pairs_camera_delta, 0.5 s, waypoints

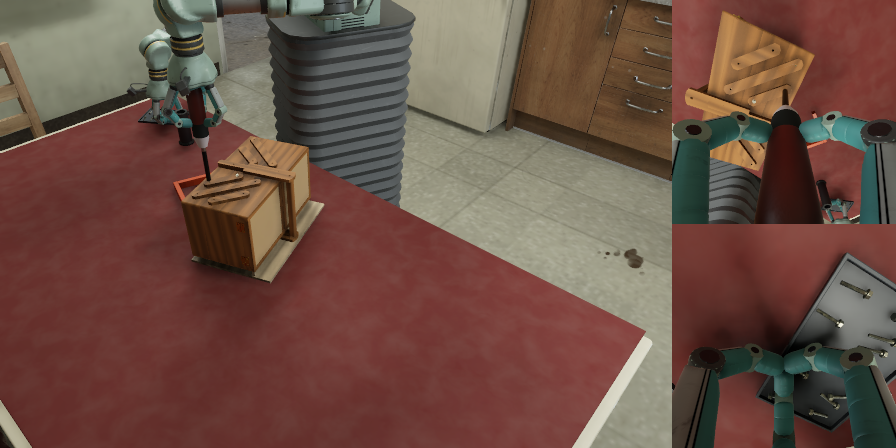R -560 -332 1801, -2 85 52, 19 -51 84, 0, tips 0 -8 129, 7 4 131, -7 4 131. L -276 -204 1116, 0 80 60, -85 32 -42, 27, tips 0 24 132, 18 -9 132, -18 -9 132. Base. Camera 835, -1 -79 -61

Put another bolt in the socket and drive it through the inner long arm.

R: position x=+0 y=-7 z=-3 rotation rx=+0.3 ry=+0.1 rz=-0.1 grip=+1 thumb thumb_x=+0 thumb_y=+0 thumb_z=+1 index index_x=-2 index_y=-1 index_z=-2 middle middle_x=+2 middle_y=-1 middle_z=-2 | L: position x=+0 y=+3 z=+2 rotation rx=+0.1 ry=+0.0 rz=-0.1 grip=-15 thumb thumb_x=+1 thumb_y=-17 thumb_z=-11 index index_x=-20 index_y=+15 index_z=-18 middle middle_x=+14 middle_y=+8 middle_z=-10 | base forward=+0 left=+0 turn_left=+0.0
